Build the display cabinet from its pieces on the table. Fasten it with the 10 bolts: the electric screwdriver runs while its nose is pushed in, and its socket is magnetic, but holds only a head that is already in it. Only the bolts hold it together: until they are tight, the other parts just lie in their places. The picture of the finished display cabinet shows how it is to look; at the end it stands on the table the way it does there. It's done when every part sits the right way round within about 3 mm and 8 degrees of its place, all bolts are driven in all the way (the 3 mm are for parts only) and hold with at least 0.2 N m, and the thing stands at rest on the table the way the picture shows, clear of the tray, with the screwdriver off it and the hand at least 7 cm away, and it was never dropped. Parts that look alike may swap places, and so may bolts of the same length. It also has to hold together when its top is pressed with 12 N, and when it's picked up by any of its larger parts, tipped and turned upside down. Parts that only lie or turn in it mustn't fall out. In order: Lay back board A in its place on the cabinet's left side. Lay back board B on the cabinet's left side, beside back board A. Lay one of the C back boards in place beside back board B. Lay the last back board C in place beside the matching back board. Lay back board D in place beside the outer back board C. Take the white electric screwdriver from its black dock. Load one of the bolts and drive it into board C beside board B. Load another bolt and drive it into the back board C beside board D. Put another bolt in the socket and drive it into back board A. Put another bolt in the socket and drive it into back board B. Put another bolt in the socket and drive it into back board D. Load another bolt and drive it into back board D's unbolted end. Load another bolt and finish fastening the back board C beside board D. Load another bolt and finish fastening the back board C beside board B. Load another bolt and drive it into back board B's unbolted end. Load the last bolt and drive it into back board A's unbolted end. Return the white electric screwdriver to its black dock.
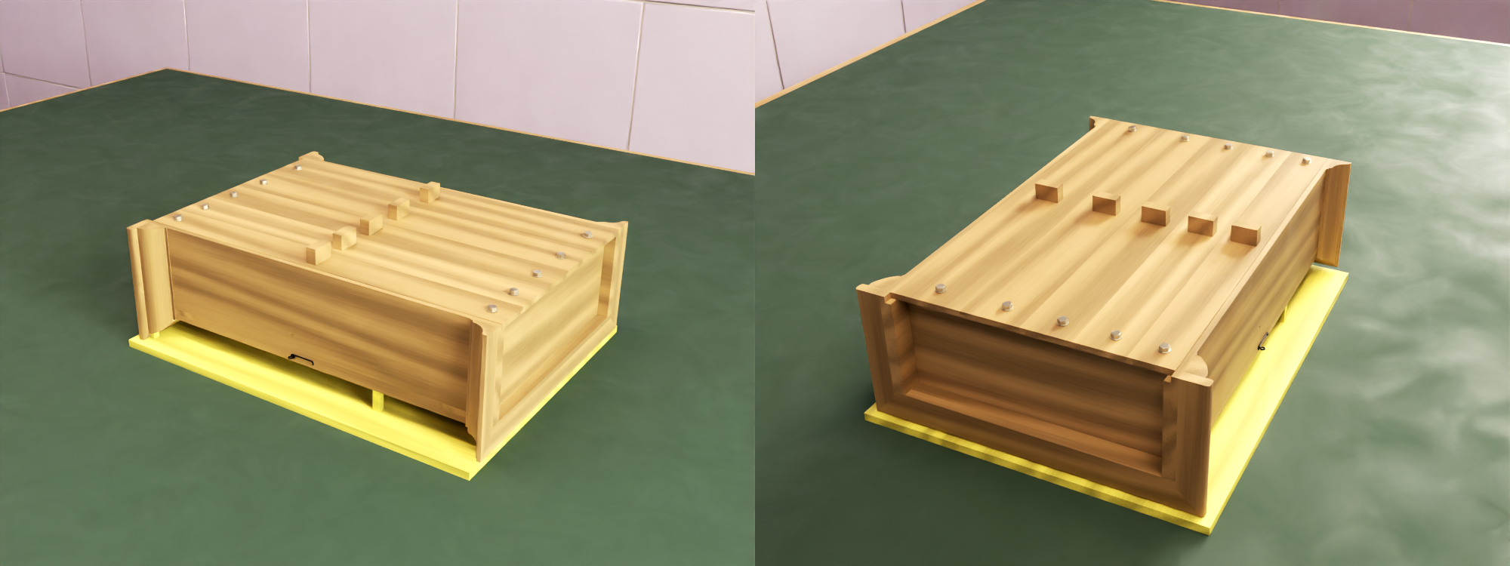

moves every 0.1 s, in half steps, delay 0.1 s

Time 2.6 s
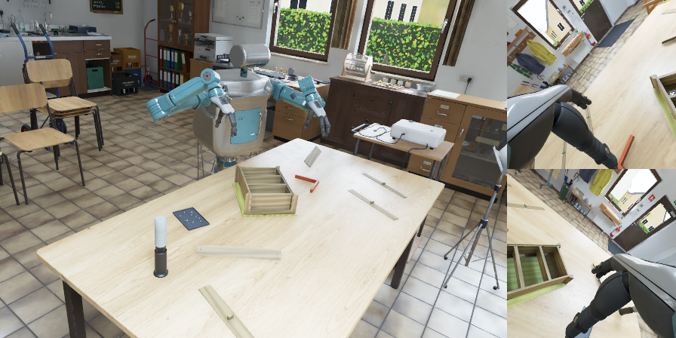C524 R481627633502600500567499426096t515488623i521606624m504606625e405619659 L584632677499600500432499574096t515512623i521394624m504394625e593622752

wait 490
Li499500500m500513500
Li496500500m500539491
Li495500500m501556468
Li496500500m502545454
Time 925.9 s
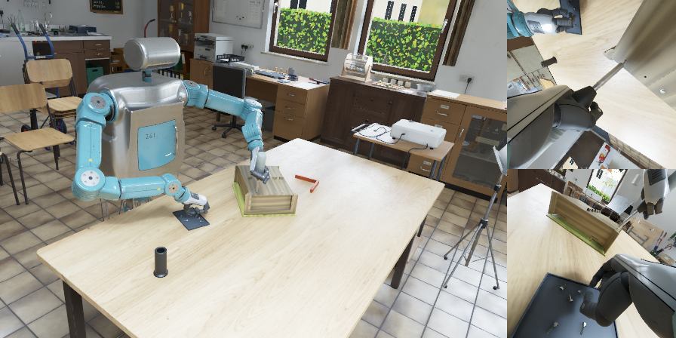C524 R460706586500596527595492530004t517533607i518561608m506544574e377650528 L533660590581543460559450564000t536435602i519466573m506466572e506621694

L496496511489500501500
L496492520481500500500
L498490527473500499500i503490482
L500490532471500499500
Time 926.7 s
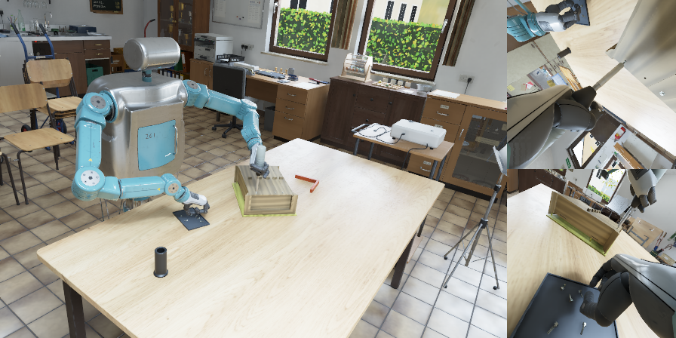C524 R460706586500596527595491530004t517533607i518561608m506544574e377650528 L533656599581529449558470576000t537435602i520466573m505466572e501626711

L503504499498500499500m501491482
hold
L500504500
hold
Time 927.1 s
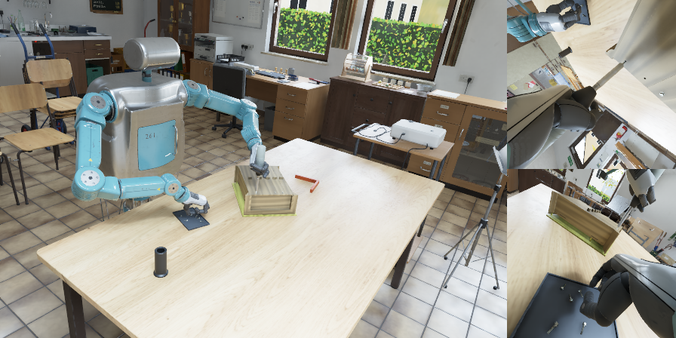C524 R460706586500596527595492530004t517533607i518561608m506544574e377650528 L533656599581529449558471576000t537435602i520466573m505466572e500626711

hold
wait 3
L501500498
L501494498m502492482
L501490498
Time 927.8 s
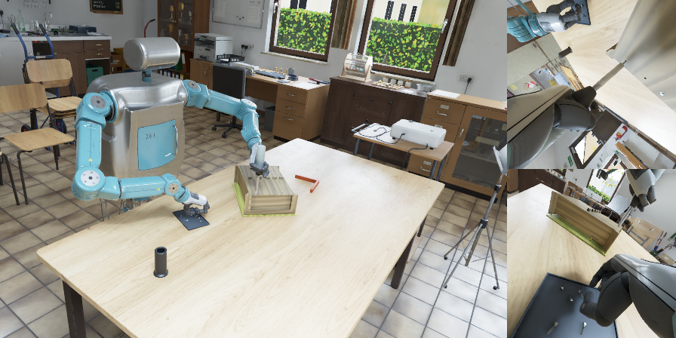C524 R460706586500596527595492530004t517533607i518561608m506544574e377650528 L533656598581529449558470576000t537435602i520466573m506466572e500625711

L501484498i502491481
L498486499
hold
hold
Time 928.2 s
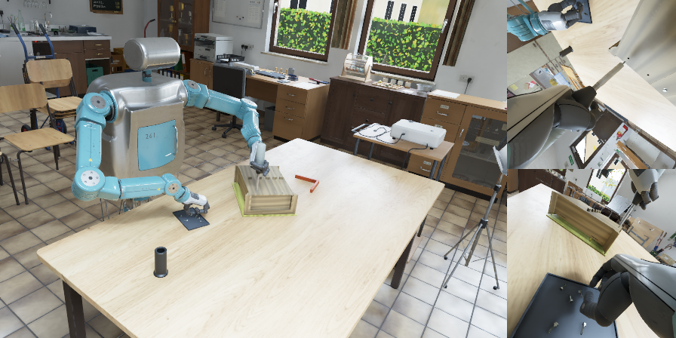C524 R460706586500596527595492530004t517533607i518561608m506544574e377650528 L533654598581528449558471576000t537435602i520466573m506466572e501625711

L500500500m501491482
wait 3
Lm500492482
L497500495508500502500
L497502484516500503500
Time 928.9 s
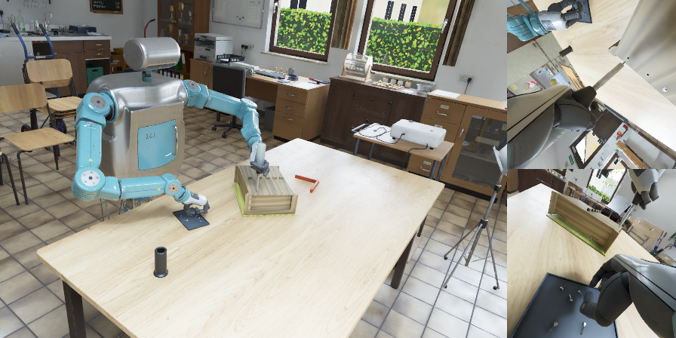C524 R460706586500596527595492530004t517533607i518561608m506544574e377650528 L533654598581529449558469575000t537435602i520466573m505466572e501624710

L499508472527500502500
L501516465535500503500
L499514464535500503500
L498510474527500502500
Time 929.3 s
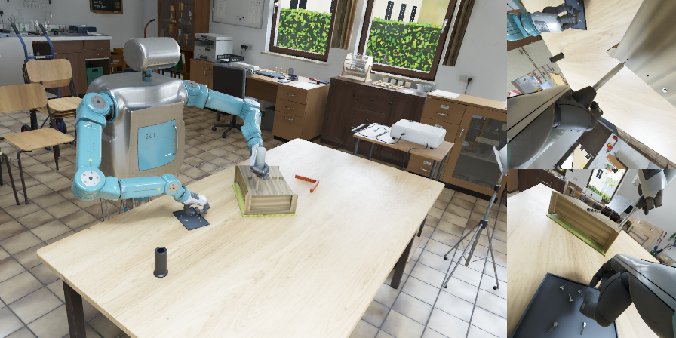C524 R460706586500596527595492530004t517533607i518561608m506544574e377650528 L533658591581540457559454567000t537435602i520466573m505466572e506621698

L499504485516500501500
hold
hold
hold
